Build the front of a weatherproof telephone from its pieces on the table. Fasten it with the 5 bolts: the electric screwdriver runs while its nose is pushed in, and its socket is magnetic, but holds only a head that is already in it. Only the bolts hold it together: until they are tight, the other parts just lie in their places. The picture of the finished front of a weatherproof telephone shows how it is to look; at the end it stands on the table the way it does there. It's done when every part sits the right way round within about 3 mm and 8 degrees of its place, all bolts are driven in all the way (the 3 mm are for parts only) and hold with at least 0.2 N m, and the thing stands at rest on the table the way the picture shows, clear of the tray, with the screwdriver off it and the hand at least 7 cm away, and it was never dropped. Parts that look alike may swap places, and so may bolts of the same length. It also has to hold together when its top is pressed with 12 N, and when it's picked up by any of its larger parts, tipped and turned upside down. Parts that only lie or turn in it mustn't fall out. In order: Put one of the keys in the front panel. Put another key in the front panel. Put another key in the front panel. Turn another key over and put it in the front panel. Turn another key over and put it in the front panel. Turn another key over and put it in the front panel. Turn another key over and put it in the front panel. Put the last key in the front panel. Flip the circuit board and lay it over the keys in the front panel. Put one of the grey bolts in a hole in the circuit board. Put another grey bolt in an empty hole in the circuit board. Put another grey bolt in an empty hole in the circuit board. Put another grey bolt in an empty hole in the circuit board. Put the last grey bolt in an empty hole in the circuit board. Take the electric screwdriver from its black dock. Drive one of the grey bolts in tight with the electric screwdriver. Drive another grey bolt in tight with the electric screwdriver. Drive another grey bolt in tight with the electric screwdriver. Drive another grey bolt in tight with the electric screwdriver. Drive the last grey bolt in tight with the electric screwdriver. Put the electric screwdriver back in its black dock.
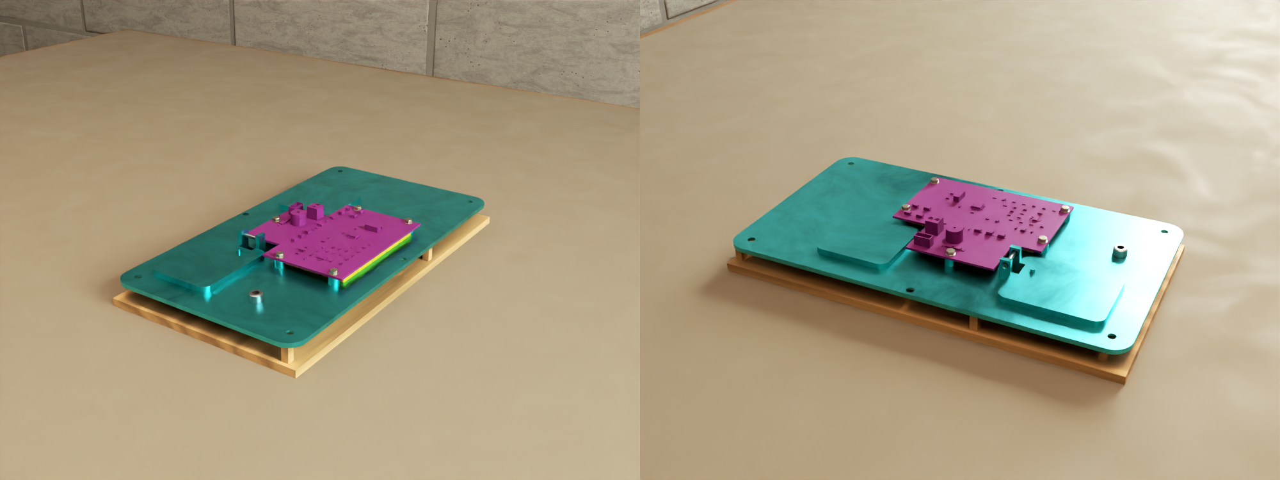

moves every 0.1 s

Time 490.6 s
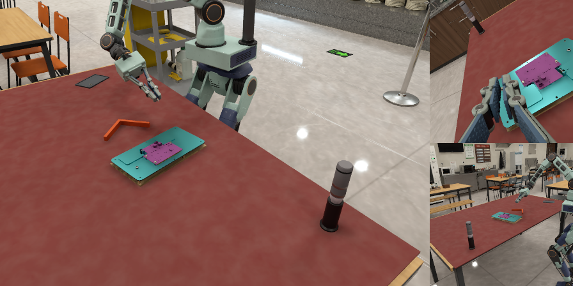C534 R447624507563542435423523440006e427528605

R526509460486494501500
R525511463486494502500
R524515466487495502500
R520521472490496501500
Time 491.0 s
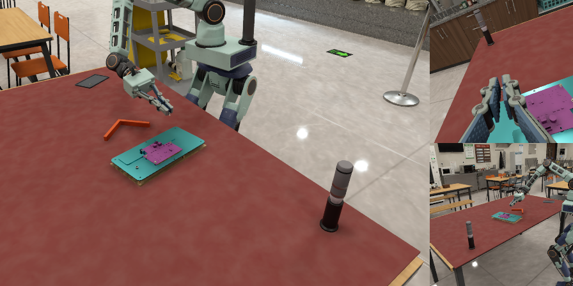C534 R458629490569530434430508430006e422543595

R515526477492497500500
R511527483494498500500
R509528488496498501500
R505528493497499501500
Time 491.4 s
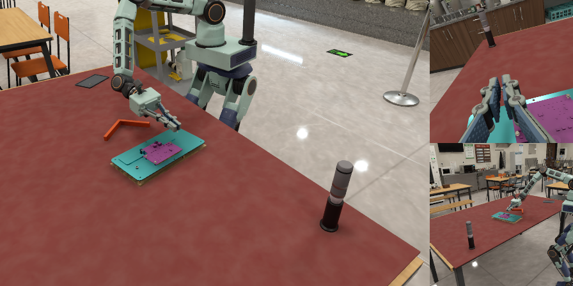C534 R464640482572524435433501426006e420559587

R504528496
R501524497
R500519499
R500510500
